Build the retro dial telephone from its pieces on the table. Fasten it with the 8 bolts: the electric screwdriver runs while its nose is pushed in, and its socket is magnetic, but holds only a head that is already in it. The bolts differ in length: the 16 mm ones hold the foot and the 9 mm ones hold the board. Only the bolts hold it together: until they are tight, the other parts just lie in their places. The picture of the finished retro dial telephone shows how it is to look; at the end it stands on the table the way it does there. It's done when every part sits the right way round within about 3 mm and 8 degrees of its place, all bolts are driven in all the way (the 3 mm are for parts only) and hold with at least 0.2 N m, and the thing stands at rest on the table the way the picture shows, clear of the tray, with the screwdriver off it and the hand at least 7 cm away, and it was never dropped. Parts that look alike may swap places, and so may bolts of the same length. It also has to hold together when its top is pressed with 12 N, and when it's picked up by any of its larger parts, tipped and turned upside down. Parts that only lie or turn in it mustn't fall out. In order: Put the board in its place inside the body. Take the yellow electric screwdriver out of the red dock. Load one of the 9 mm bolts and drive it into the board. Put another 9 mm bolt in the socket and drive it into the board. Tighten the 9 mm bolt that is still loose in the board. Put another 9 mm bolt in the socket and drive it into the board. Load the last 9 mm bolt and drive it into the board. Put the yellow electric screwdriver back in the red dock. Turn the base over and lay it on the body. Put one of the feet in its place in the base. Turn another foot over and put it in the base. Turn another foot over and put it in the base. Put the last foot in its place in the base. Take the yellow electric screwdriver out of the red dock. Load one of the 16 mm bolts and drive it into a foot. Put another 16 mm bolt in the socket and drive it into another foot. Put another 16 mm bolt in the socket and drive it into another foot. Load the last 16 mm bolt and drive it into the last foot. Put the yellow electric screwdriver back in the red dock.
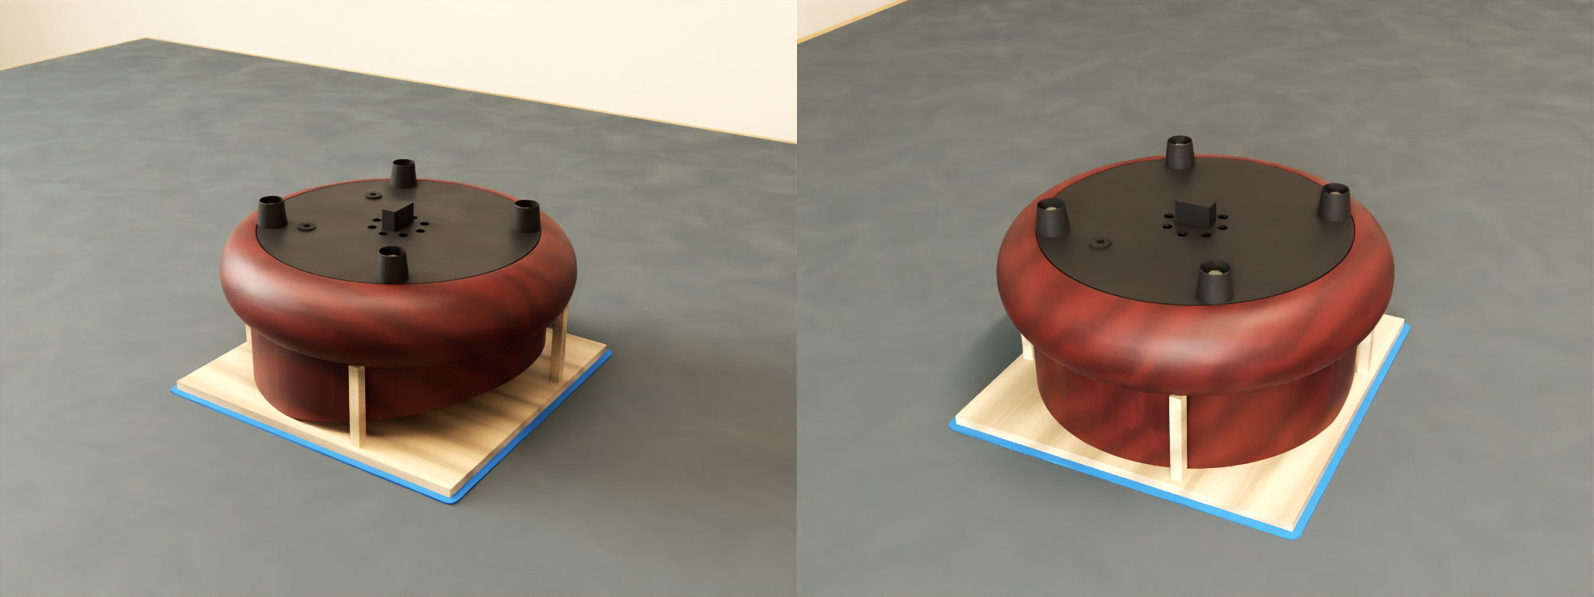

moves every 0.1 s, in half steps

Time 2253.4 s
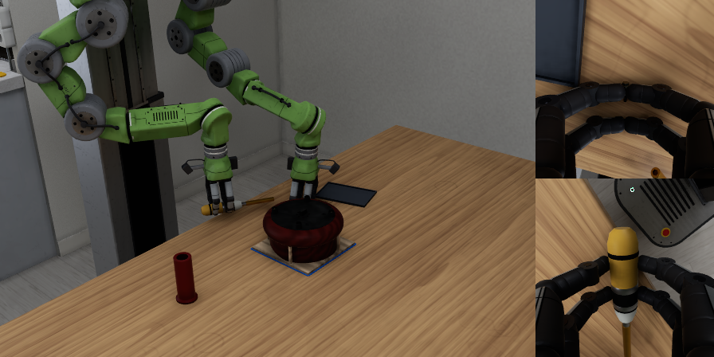C525 R462705656501600499473501596022t519480645i518519644m482519645r482481645e386635647 L517714670493600501472499404000t518508629i518492628m482493629r482507629e469630721

Ri501463479m501464481
Ri501463479m501464481 Lm500503499
Ri501463479m501464481
Ri501463479m501464481
Ri501463479m501464481
Ri501463479m501464481
Ri501463479m501464481 Le508472492
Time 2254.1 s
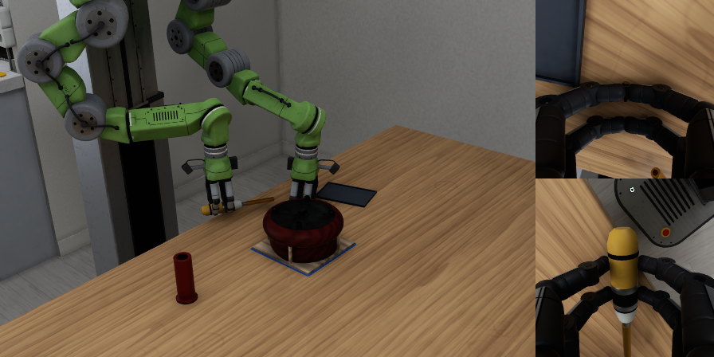C525 R462705656501600499473501596022t519480645i518519644m482519645r482481645e386635647 L517714670493600501472499404000t518508629i518493628m482494629r482507629e469630721

Ri501463479m501464481e500500500
Ri501463479m501464481 Li500503500
Ri501463479m501464481 Lr500497499
Ri501463479m501464481
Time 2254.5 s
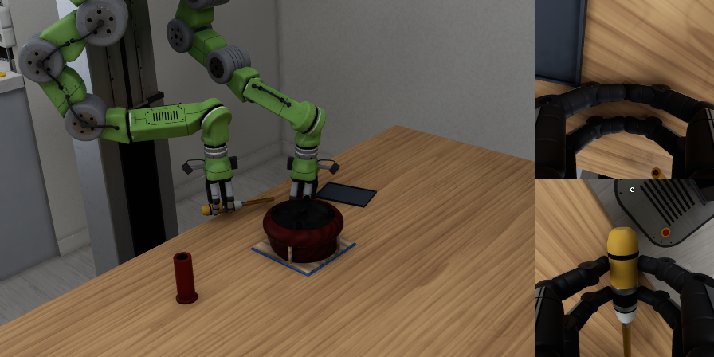C525 R462705657501600499473501596022t519480645i518519644m482519645r482481645e386635647 L517714670493600502472500404000t518507628i518493628m482494629r482507629e469628720

Ri501463479m501464481 Lt500498500
Ri501463479m501464481
Ri501463479m501464481
Ri501463479m501464481
Ri501463479m501464481
Ri501463479m501464481
Ri501463479m501464481
Ri501463479m501464481
Ri501463479m501464481
Ri501463479m501464481
Ri501463479m501464481
Ri501463479m501464481
Ri501463479m501464481
Ri501463479m501464481
Ri501463479m501464481
Ri501463479m501464481 L499502502
Ri501463479m501464481 L497500501
Ri501463479m501464481 L498496499
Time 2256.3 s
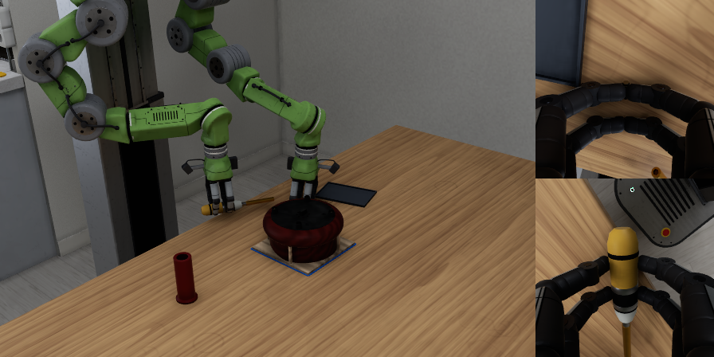C525 R462705657501600499473501596022t519480645i518519644m482519645r482481645e386635647 L517714670493600502472500404000t518507629i518493629m482494629r482506629e469627721

Ri501463479m501464481 L498486499i500503499
Ri501463479m501464481 L500478500500504500500t500497499i500504498m500504498r500496498e497504503
Ri501463479m501464481 L505476502500512500500i500505497m500505498r500495498e498512505
Ri501463479m501464481e500496500 L511478505497526501500t500496498i500506496m500506497r500494497e501518503
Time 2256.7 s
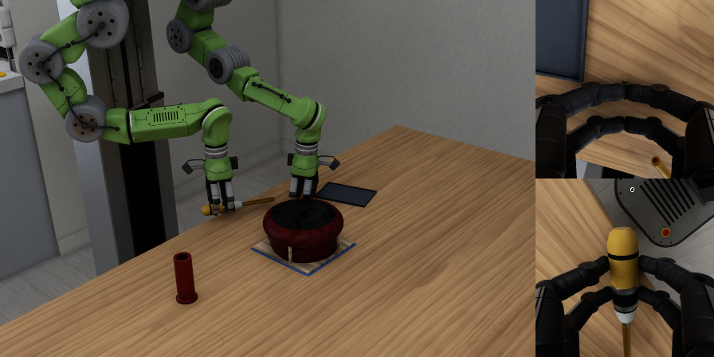C525 R462705656501600499473501596022t519480645i518519644m482519645r482481645e386636646 L518710671493600502468500405000t518507629i518493629m482494629r482506629e469628721

Ri501463479m501464481 L521484507496546500500i500507496m500507497r500493497
R502498501i501463479m501464481 L528492510496560500500t500495497i500508495m500508496r500492496
R507500503i501463479m501464481 L532498512496566500500i500509494
R515498505i501463479m501464481e514514502 L534500513496570498500t500494497i500510494m500509495r500491495
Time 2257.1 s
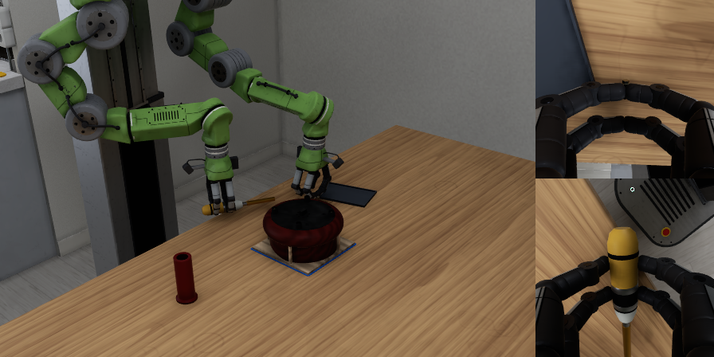C525 R463705657500600499473501596022t519480645i518519644m482519645r482481645e387635647 L524708672493600501433496426000t518506629i518493629m482494630r482506629e471631721

R526498505i501463479m501464481 L532500512496572498500i500511494m500510494r500490494
R538496508i501463479m501464481 L531498514496572498500t500493496i500512493m500511493r500489493
R545496511i501463479m501464481 L532498512496570498500i500512492m500512493
R550498516i501463479m501464481 L534500513496570498500t500492495r500488493
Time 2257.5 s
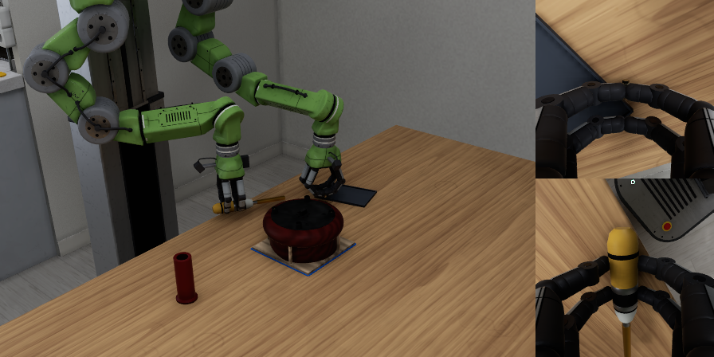C525 R471705658500600499473501596022t519480645i518519644m482519645r482481645e395638648 L531708675495600502404496472000t518506630i518494630m482494630r482506629e473634720

R550498516i501463479m501464481 L534500513496572498500i500512491
R551498514i501463479m501464481 L532500512496572498500
R552496512i501463479m501464481 L530498511497570497500
R550494511i501463479m501464481 L530498511497570497500
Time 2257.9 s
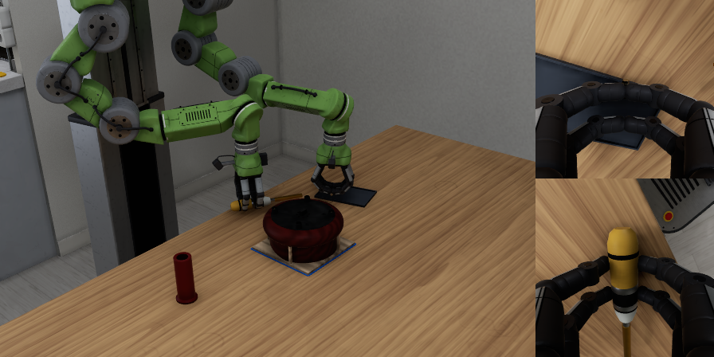C525 R483705661500600499473501596022t519480645i518519644m482519645r482481645e407639649 L539709677497600501404497526000t518506630i518493630m482494630r482506630e477636719

R550496511i501463479m501464481 L530498511497572497500
R552496512i501463479m501464481 L530498511498572499500
R552496512i501463479m501464481 L528498510498572499500
R552496512i501463478m501464481r501540475 L528500510499570497500
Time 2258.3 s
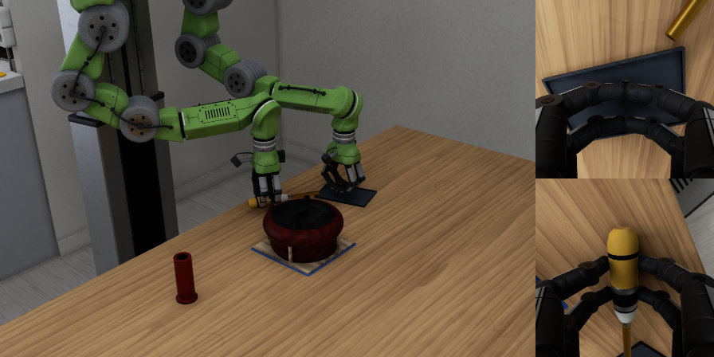C525 R494705664500600499473501596022t519480645i518519644m482519645r482481645e418639651 L546708679498600500432498573000t518506630i518493630m482494630r482506630e481638718

R552496512i501463478m501464481r501540475 L530498511499568497500
R550496511i501463479m501464481 L526496510499558497500
R544496509i501463479m501464481r501540476 L518496508499542497500
R534496507i501463479m501464481r501540476 L509498504501526498500t500493495
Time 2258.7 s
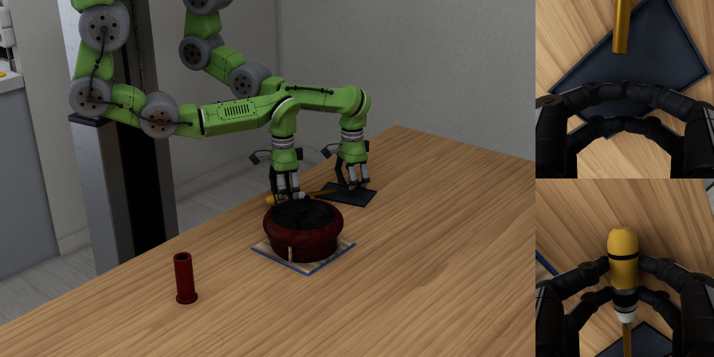C525 R506705666500600499473501596022t519480645i518519644m482519645r482481645e430638653 L552708682500600500469500595000t518506630i518493630m482494630r482506630e484639718

R522496505i501463479m501464481
R511498505i501463478m501464481r501540475 L498498499500502500500
R504496502i501463478m501464481r501540475
Ri501463479m501464481
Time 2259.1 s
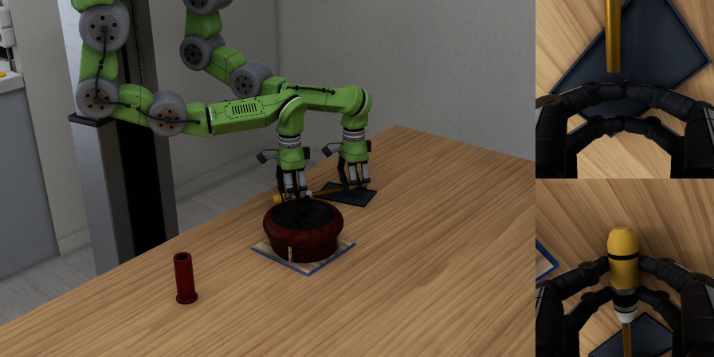C525 R510705667500600499473501596022t519480645i518519644m482519645r482481645e433638654 L553708682500600500473500596000t518506630i518493630m482494630r482506630e484639718

Ri501463479m501464481r501540476
Ri501463479m501464481r501540476
Ri501462478m501464481r501540475
Ri501463478m501464481r501540475
Ri501463478m501464481r501540475
Ri501463479m501464481r501540476
Ri501463479m501464481r501540476 Li500513491
Ri501463478m501464481r501540475
Ri501462478m501464481r501540475
Ri501463478m501464481r501540475
Ri501463479m501464481r501540476
Ri501463479m501464481r501540476
Ri501463478m501464481r501540475
Ri501462478m501464481r501540475
Ri501463478m501464481r501540475
Ri501463478m501464481r501540475 Lt500493496
Ri501463478m501464481r501540475
Ri501463479m501464481r501540476
Ri501463479m501464481r501540476
Ri501463478m501464481r501540475
Ri501462478m501464481r501540475
Ri501463478m501464481r501540475
Ri501463478m501464481r501540475
Ri501463478m501464481r501540475
Ri501463478m501464481r501540475
Ri501463478m501464481r501540475
Ri501463478m501464481r501540475
Ri501463478m501464481r501540475
Ri501463478m501464481r501540475
Ri501463478m501464481r501540475
Ri501463478m501464481r501540475
Ri501463478m501464481r501540475
Ri501463478m501464481r501540475
Ri501463478m501464481r501540475
Ri501463478m501464481r501540475
Ri501463478m501464481r501540475
Ri501463478m501464481r501540475
Ri501463478m501464481r501540475
Ri501463478m501464481r501540475 Li500513490
Ri501463478m501464481r501540475
Ri501463478m501464481r501540475
Ri501463478m501464481r501540475
Ri501463478m501464481r501540475
Ri501463478m501464481r501540475
Ri501463478m501464481r501540475
Ri501463478m501464481r501540475
Ri501463478m501464481r501540475
Ri501463478m501464481r501540475
Ri501463478m501464481r501540475
Ri501463478m501464481r501540475
Ri501463478m501464481r501540475
Ri501463478m501464481r501540475
Ri501463478m501464481r501540475
Ri501463478m501464481r501540475
Ri501463479m501464481r501540475
Ri501463479m501464481r501540475
Ri501462478m501464481r501540475
Ri501462478m501464481r501540475
Ri501463478m501464481r501540475
Ri501463478m501464481r501540475
Ri501463478m501464481r501540475
Ri501463479m501464481r501540475
Ri501463479m501464481r501540475
Ri501462478m501464481r501540475
Ri501462478m501464481r501540475
Ri501462478m501464481r501540475
Ri501463478m501464481r501540475
Ri501463478m501464481r501540475
Ri501463478m501464481r501540475
Ri501463479m501464481r501540475
Ri501463479m501464481r501540475
Ri501462478m501464481r501540475
Ri501462478m501464481r501540475
Ri501462478m501464481r501540475
Ri501463478m501464481r501540475
Ri501463478m501464481r501540475
Ri501463478m501464481r501540475
Ri501462479m501464481r501540475
Ri501462479m501464481r501540475
Ri501462478m501464481r501540475 L497498497
Ri501462478m501464481r501540475 L496496489
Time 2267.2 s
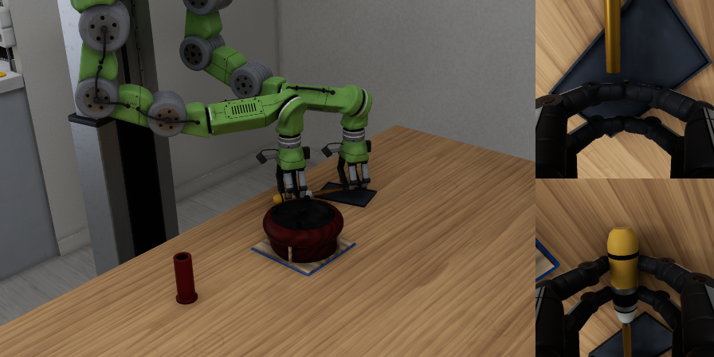C525 R510705667500600499473501596022t519480645i518519644m482519645r482481645e433638654 L553708681500600500473500596000t518506630i518493630m482494630r482506630e484639718

Ri501463478m501464481r501540475 L496494485
Ri501463478m501464481r501540475 L495494487
Ri501463478m501464481r501540475 L494498493
Ri501462479m501464481r501540475 L495500498
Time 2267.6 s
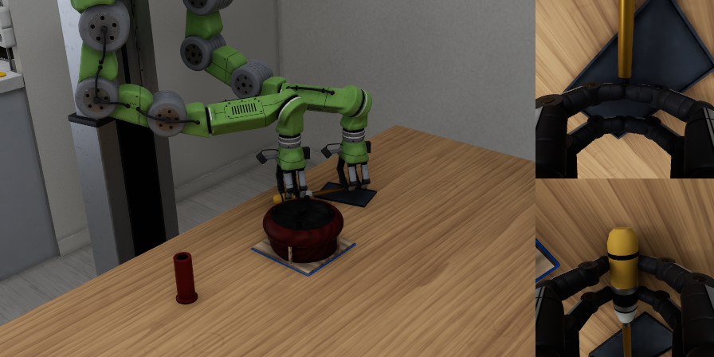C525 R510705667500600499473501596022t519480645i518519644m482519645r482481645e433638654 L552708679500600500473500596000t518506630i518493630m482494630r482506630e485639717

Ri501462479m501464481r501540475 L495500498i499513489
Ri501462478m501464481r501540475 L495498498i499513489
Ri501462478m501464481r501540475 L492498499i499513489
Ri501462478m501464481r501540475 L490498498
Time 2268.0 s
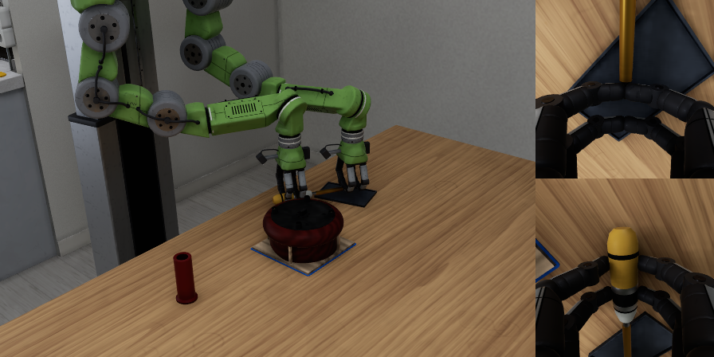C525 R509705667500600499473501596022t519480645i518519644m482519645r482481645e433638654 L551708678500600500473500596000t518506630i518493630m482494630r482506630e484639717

Ri501463478m501464481r501540475 L490498498i499513489
Ri501462478m501464481r501540475 L488500497i499513489
Ri501462478m501464481r501540475 L486500496i499514489
Ri501462478m501464481r501540475 L486498496i499514489
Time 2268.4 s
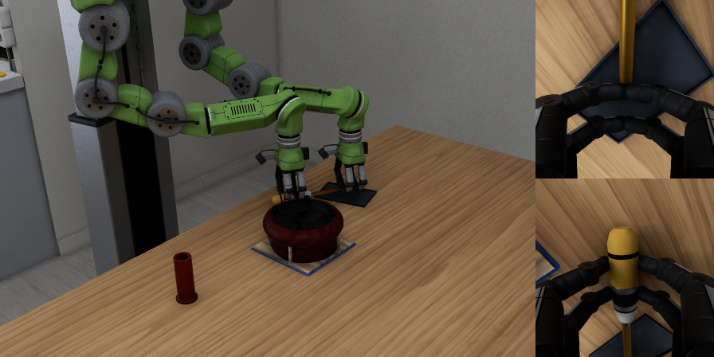C525 R509705667500600499473501596022t519480645i518519644m482519644r482481645e433638654 L550708678500600500473500596000t518506630i518493630m482494630r482506630e483639717

Ri501462478m501464481r501540475 L488498497i499514489
Ri501462479m501464481r501540476 L488500497i499514489
Ri501462478m501464481r501540475 Lt500494497i499514489
Ri501462478m501464481r501540475 L492500499i499514489
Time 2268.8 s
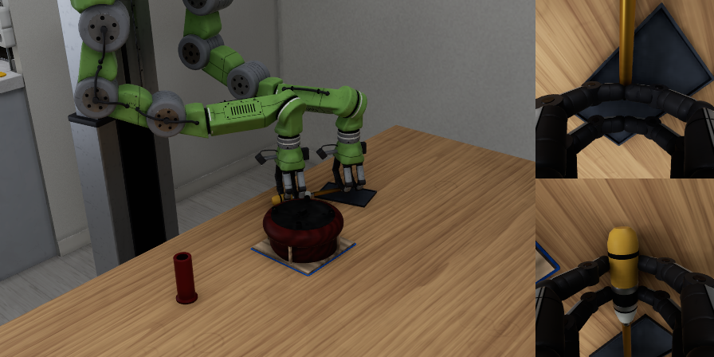C525 R509705667500600499473501596022t519480645i518519645m482519645r482481645e433638654 L549708678500600500473500596000t518506630i518493630m482494630r482506630e482639717

Rt499526487i501462478m501464481r501540476 Li499514489
Ri501462478m501464481r501539476 Lt500495498i499512491m500510494r500490494
Ri501462478m501464481r501539476 L494500499t500498499i500506496m500505497r500495497
Ri501462478m501464481r501539476 L498500499t500501500i500499500m500500501r500500501
